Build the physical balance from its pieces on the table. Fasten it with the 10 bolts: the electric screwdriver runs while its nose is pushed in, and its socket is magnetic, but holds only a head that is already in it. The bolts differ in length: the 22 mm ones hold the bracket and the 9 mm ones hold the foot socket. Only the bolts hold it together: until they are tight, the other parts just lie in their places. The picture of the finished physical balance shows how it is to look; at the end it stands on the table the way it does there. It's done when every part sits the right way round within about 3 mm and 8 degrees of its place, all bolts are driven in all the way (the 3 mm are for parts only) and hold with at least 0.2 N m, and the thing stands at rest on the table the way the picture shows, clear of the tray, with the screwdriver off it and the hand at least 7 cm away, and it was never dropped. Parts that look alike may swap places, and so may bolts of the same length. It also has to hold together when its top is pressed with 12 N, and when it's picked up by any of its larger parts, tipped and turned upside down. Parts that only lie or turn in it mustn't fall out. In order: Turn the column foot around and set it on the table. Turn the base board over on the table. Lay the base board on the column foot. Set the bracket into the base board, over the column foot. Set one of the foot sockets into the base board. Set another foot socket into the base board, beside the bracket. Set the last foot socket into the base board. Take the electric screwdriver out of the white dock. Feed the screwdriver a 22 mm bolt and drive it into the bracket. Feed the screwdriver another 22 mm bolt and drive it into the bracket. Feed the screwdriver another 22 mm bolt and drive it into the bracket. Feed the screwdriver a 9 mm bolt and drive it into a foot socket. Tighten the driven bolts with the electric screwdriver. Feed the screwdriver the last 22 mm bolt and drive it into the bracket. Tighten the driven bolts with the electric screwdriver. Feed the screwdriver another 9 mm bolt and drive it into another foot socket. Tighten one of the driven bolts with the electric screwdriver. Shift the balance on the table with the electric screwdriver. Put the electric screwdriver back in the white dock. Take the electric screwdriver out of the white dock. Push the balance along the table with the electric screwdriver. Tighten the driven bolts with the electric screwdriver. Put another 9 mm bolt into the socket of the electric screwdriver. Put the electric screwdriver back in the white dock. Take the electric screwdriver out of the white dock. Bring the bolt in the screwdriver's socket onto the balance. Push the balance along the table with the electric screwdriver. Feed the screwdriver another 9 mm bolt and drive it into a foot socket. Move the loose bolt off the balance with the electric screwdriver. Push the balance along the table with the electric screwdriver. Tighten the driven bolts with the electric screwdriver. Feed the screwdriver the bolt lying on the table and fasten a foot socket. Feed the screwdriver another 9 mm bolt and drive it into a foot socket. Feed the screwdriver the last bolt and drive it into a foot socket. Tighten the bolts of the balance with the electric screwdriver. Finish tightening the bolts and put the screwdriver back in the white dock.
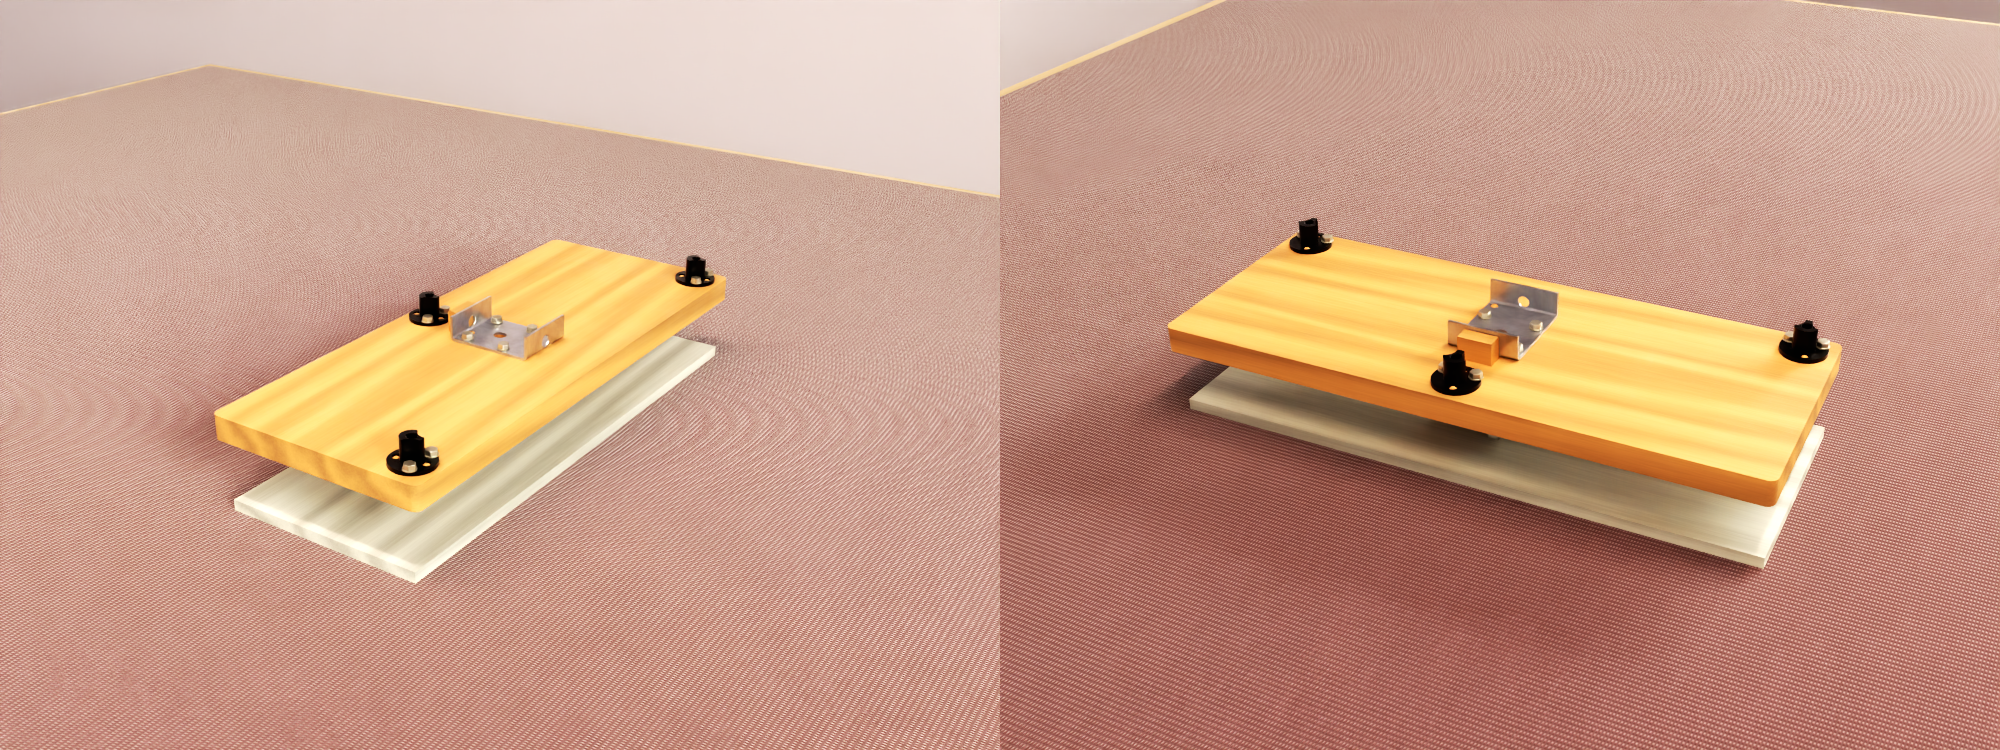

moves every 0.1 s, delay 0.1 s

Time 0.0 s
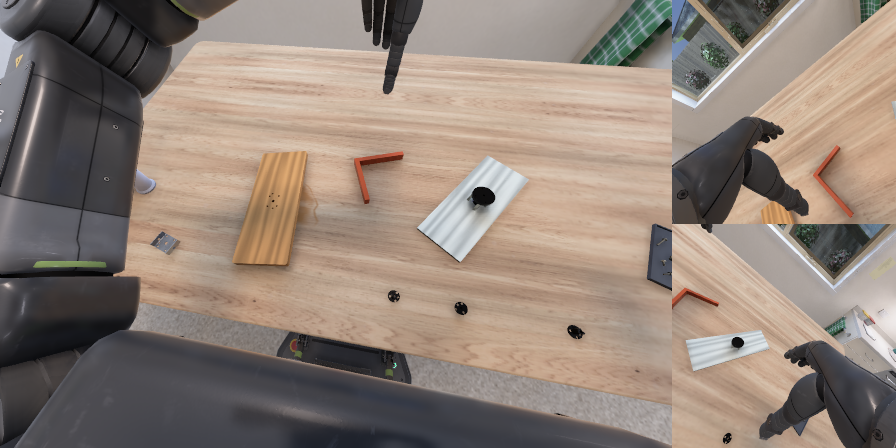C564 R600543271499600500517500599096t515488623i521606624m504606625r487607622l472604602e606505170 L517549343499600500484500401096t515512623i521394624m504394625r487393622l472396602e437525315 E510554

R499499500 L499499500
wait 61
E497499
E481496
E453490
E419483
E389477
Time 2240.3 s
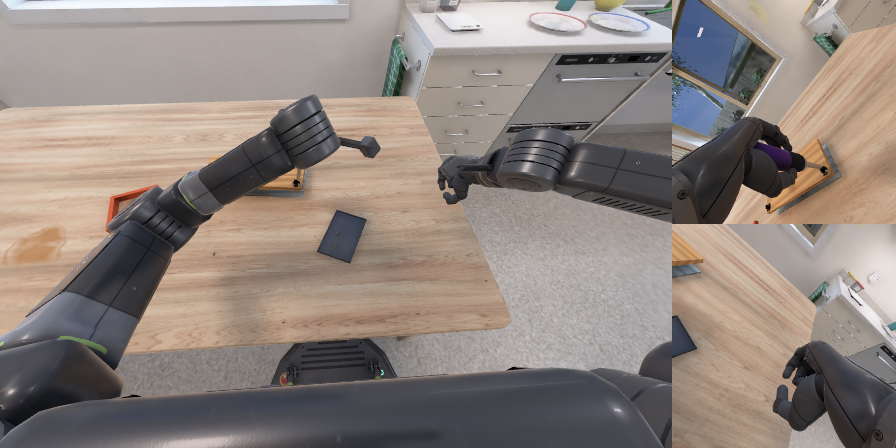C557 R565602336499600500494500600002t518534607i518560608m507543574r490540566l479539560e631541266 L482581351472592527498528404023t516473624i524435624m506434624r490457556l478458551e424578301 E497553

hold
hold
hold
hold
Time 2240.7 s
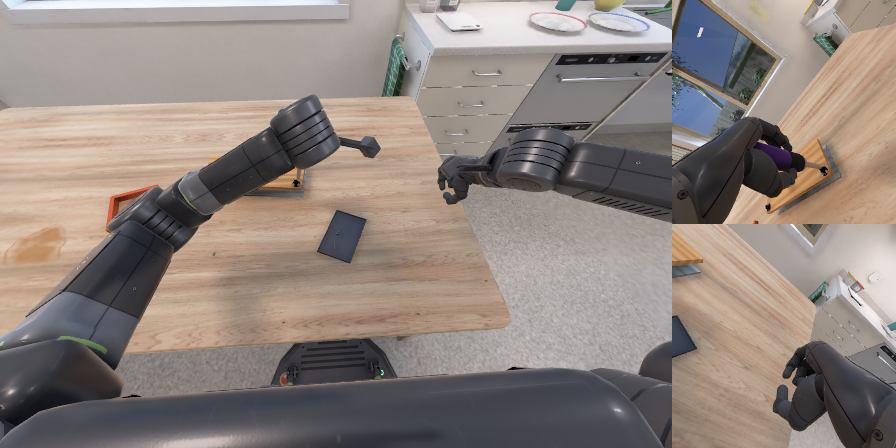C557 R565602336499600500494500600002t518534607i518560608m507543574r490540566l479539560e631541266 L482581351472592527498528404023t516473624i524435624m506434624r490457556l478458551e424578301 E497553

hold
L498497500499500499500
L495496502497500497500i497510498
L489495506494500495500e492496500
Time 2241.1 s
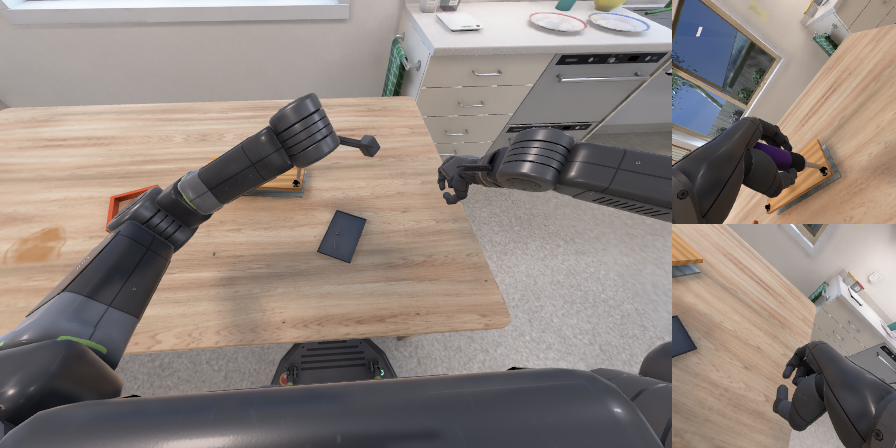C557 R565602336499600500494500600002t518534607i518560608m507543574r490540566l479539560e631541266 L482581351473593526498527404023t516473624i524435624m506434624r490457556l478458551e424578301 E497553

L482494511490499492500t503477492
L476492516487499488500i499510497
L472493518485500486500
L473496517486500486500
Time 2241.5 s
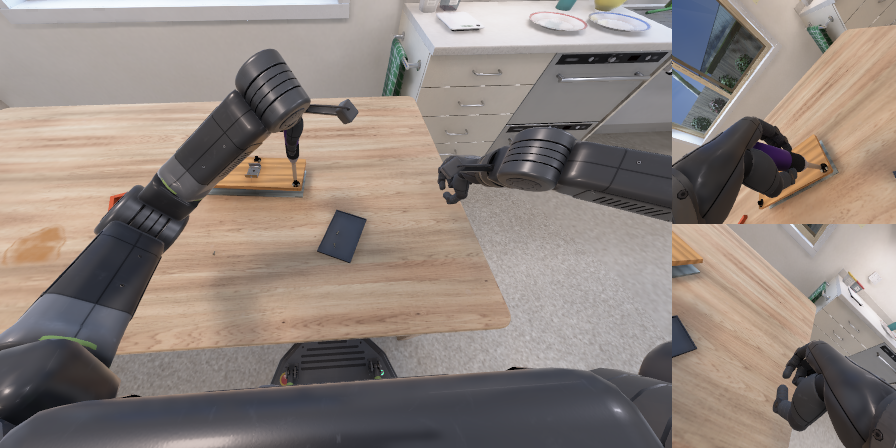C557 R565601336499600500494500600002t518534607i518560608m507543574r490540566l479539560e631541266 L475579356485598511502512401023t516473624i523435625m506434624r490457556l478458551e421577300 E497553

L479499513488500489500t502477492
L486500509492500493500
L493501504
L497500501499499499500
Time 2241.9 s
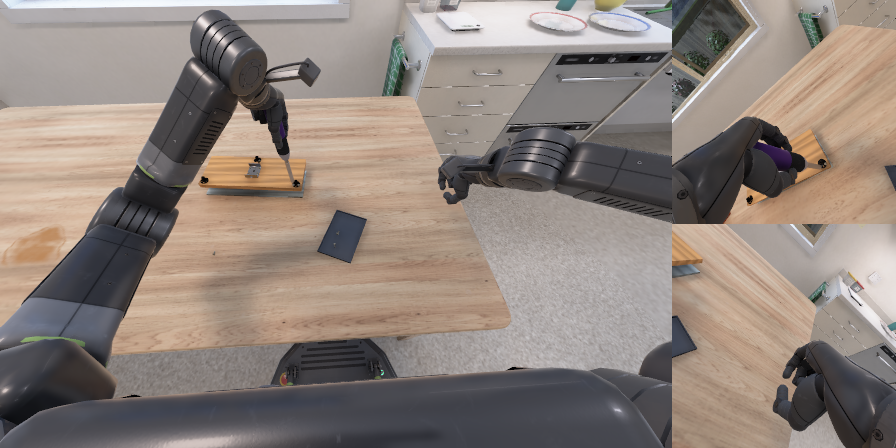C557 R566601336499600500494500600002t518534607i518560608m507543574r490540566l479539560e631541265 L468580361499600496502496400023t516473624i524435625m506434624r490457556l478458551e418576299 E497553

hold
hold
hold
L499498499
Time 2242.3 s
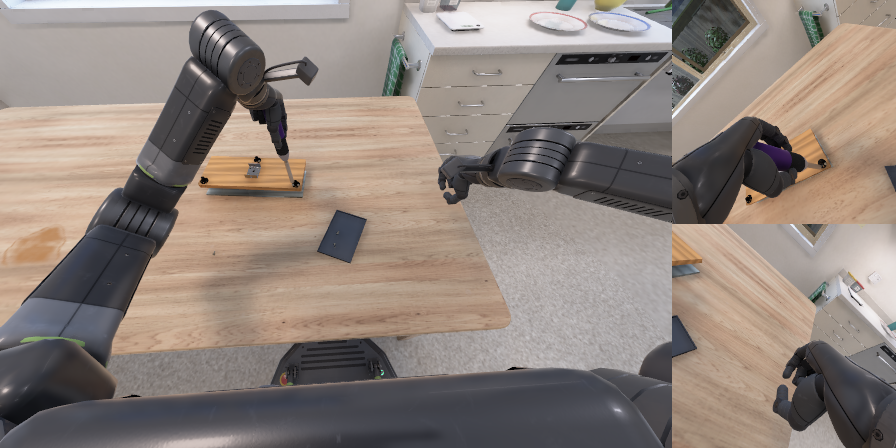C557 R566601336499600500494500600002t518534607i518560608m507543574r490540566l479539560e631541266 L468580361499600495503495400023t516473624i524435625m506434624r490457556l478458551e417576299 E497553

Lt501477493
hold
hold
Lt502477492
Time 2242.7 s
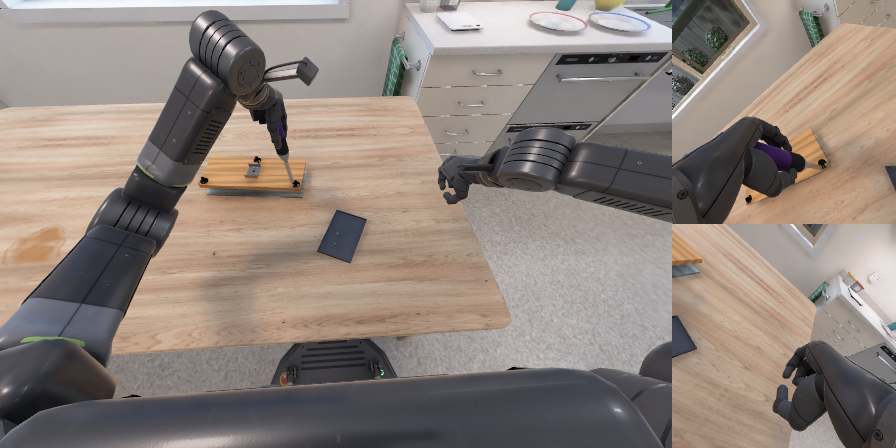C557 R566601336499600500494500600002t518534607i518560608m507543574r490540566l479539560e631541266 L468580361499600496503496400023t516473624i524435625m506434625r490457556l478458551e417576299 E497553

hold
hold
hold
hold
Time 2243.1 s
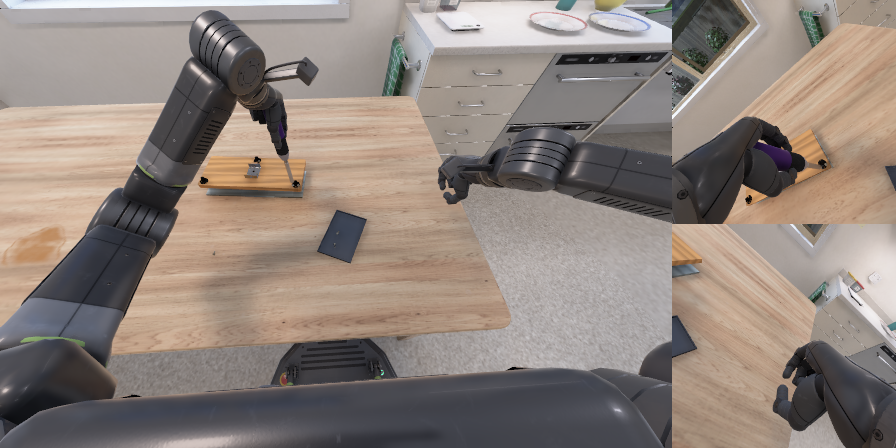C557 R566601336499600500494500600002t518534607i518560608m507543574r490540566l479539560e631541266 L468580361499600496503496400023t516473624i524435625m506434625r490457556l478458551e417576299 E497553

Lt501477492
hold
hold
hold
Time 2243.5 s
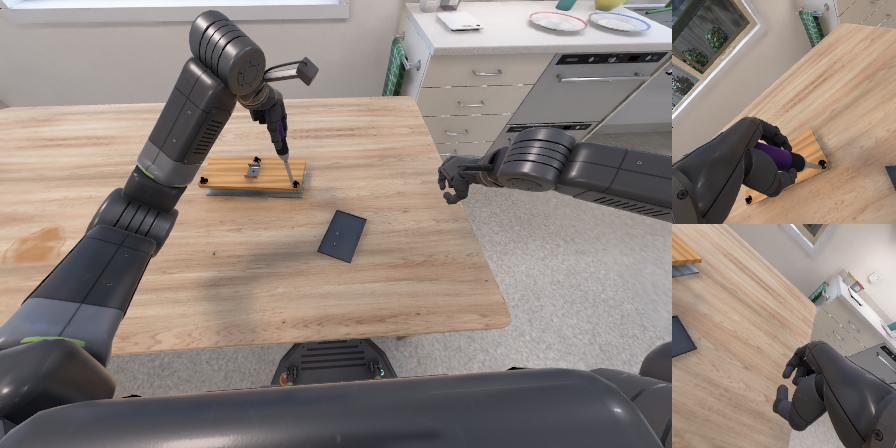C557 R566601336499600500494500600002t518534607i518560608m507543574r490540566l479539560e631541266 L468580361499600496503496400023t515473624i524435625m506434625r490457556l478458551e417576299 E497553

hold
hold
hold
hold
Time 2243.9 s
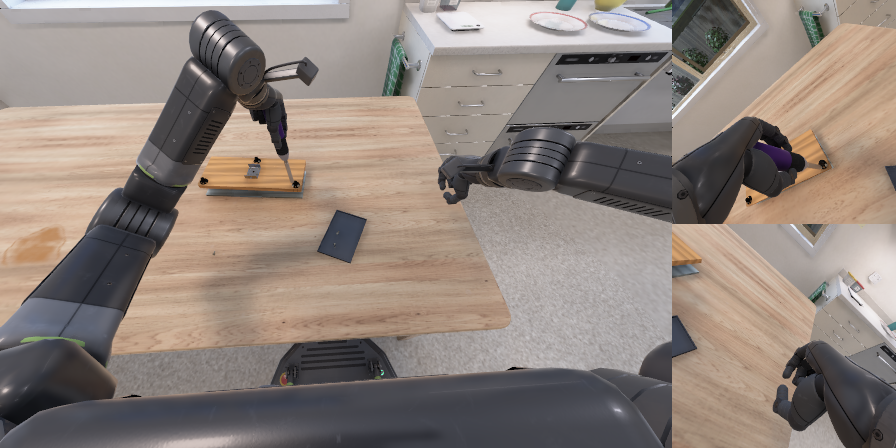C557 R566601336499600500494500600002t518534607i518560608m507543574r490540566l479539560e631541266 L468580361499600496503496400023t515473624i524435625m506434625r490457556l478458551e417576299 E497553

hold
hold
hold
hold
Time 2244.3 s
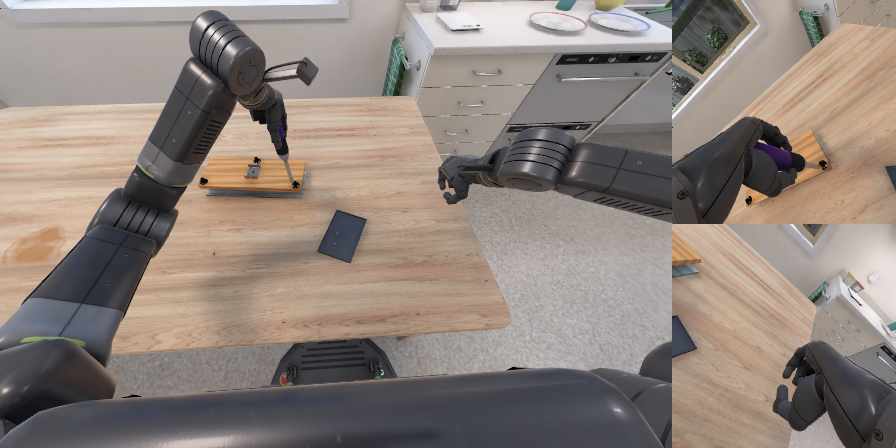C557 R566601336499600500494500600002t518534607i518560608m507543574r490540566l479539560e631541266 L468580361499600496503496400023t515473624i524435625m506434625r490457556l478458551e417576299 E497553

hold
hold
hold
hold
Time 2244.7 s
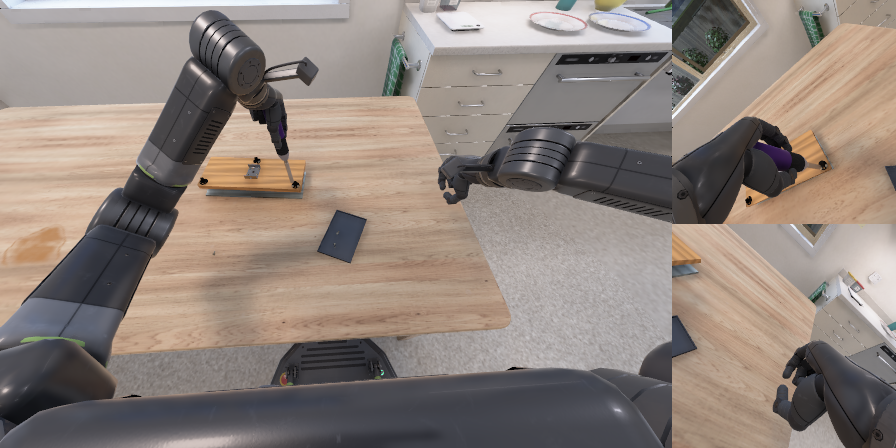C557 R566601336499600500494500600002t518534607i518560608m507543574r490540566l479539560e631541266 L468580361499600496503496400023t515473624i524435625m506434625r490457556l478458551e417576299 E497553

hold
hold
hold
L498500498
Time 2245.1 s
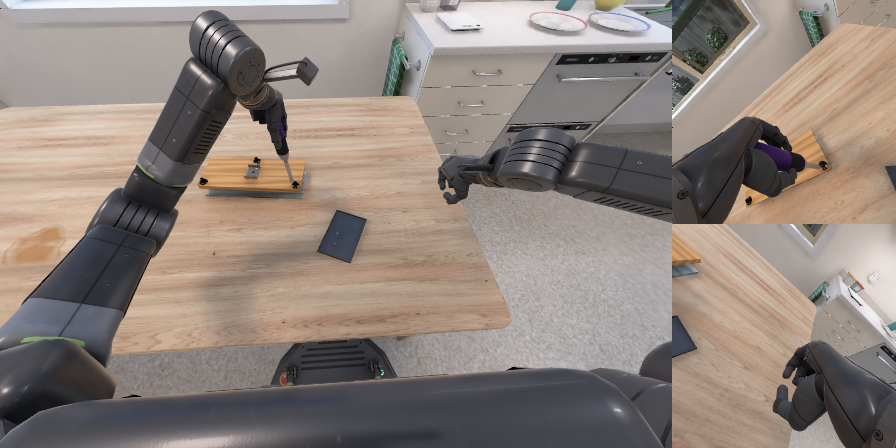C557 R566601336499600500494500600002t518534607i518560608m507543574r490540566l479539560e631541266 L468580361499600496503496400023t515473624i524435625m506434625r490457556l478458551e417576299 E497553

L497503497
L496505497
L497507498
L499507499
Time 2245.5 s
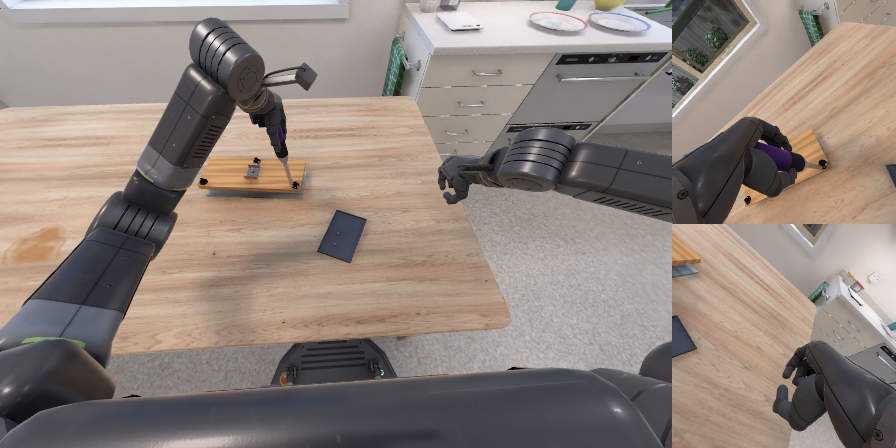C557 R565601336499600500494500600002t518534607i518560608m507543574r490540566l479539560e631541266 L467582360499600496503496400023t515473624i524435625m506434625r490457556l478458551e417578298 E497553

L500505499
L500502499
L500501499
L500501499
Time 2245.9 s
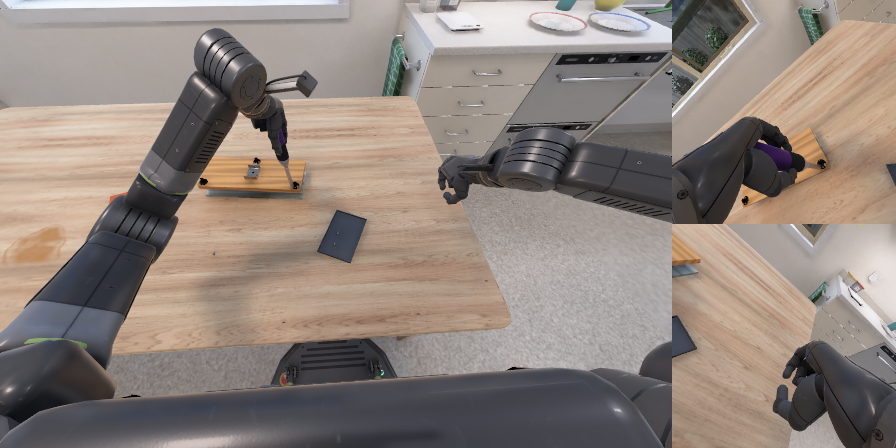C557 R566601336499600500494500600002t518534607i518560608m507543574r490540566l479539560e631541266 L467585361499600496503496400023t515473624i524435625m506434625r490457556l478458551e416579297 E497553

hold
hold
hold
hold
